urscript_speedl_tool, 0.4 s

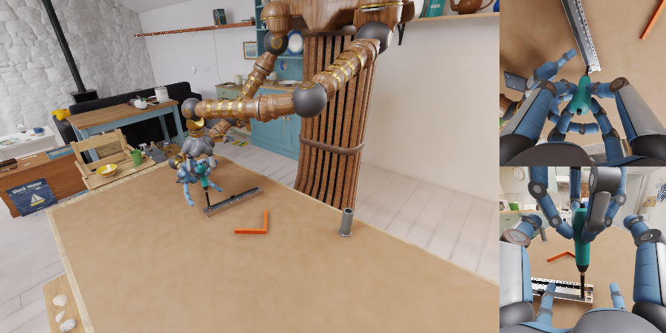R -254 584 924, 64 0 -77, -55 71 -45, 194, tips 0 -107 179, 107 0 180, 0 107 180, -106 0 180. L -241 520 910, -5 99 10, 82 10 -56, 29, tips 0 22 177, 24 -4 179, -3 -26 180, -24 1 175. Base. Camera 737, -4 49 87, 100 7 0

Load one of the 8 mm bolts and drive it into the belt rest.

speedl(in_tool([0.001, 0.000, 0.022, 0.00, 0.00, 0.00]), a=5) # right
rq_move(2) # right
set_thumb([0.000, 0.000, 0.000]) # right
set_index([0.000, 0.000, 0.000]) # right
set_middle([0.000, 0.000, 0.000]) # right
set_ring([0.000, 0.000, 0.000]) # right
speedl(in_tool([0.000, 0.000, 0.000, 0.00, 0.00, 0.00]), a=5) # left
rq_move(237) # left
set_thumb([0.000, 0.000, 0.000]) # left
set_index([0.000, 0.000, 0.000]) # left
set_middle([0.000, 0.000, 0.000]) # left
set_ring([0.000, 0.000, 0.000]) # left
set_base([0.000, 0.000, 0.000])
